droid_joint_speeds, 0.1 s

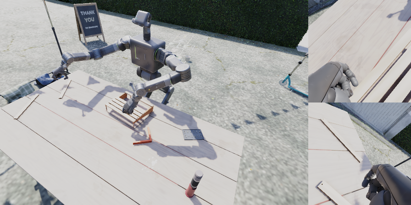R joints 61 42 -38 69 30 -80 46, 632 -445 145, 0 0 -100, 81 -59 0, 28, tips 16 17 107, 16 76 107, 6 43 74, -10 40 66, -21 39 60. L joints 108 59 -120 101 95 -46 27, 481 261 124, -29 -14 -95, -93 28 25, 22, tips 17 -21 106, 17 -72 108, 6 -44 74, -10 -40 66, -21 -39 60. Torso joints 272. Base. Camera 1064 916 948, -61 -46 -65, -64 77 5

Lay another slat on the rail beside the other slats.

[-0.13, 0.09, 0.03, 0.05, 0.03, 0.09, 0.00, 0.71, 0.000, 0.000, 0.000, 0.000, 0.000, 0.000, 0.000, 0.000, 0.000, 0.000, 0.000, 0.000, 0.000, 0.000, 0.000, 0.00, 0.00, 0.00, 0.00, 0.00, 0.00, 0.00, 0.78, 0.000, 0.000, 0.000, 0.000, 0.000, 0.000, 0.000, 0.000, 0.000, 0.000, 0.000, 0.000, 0.000, 0.000, 0.000, 0.000, 0.000, 0.000, 0.00]
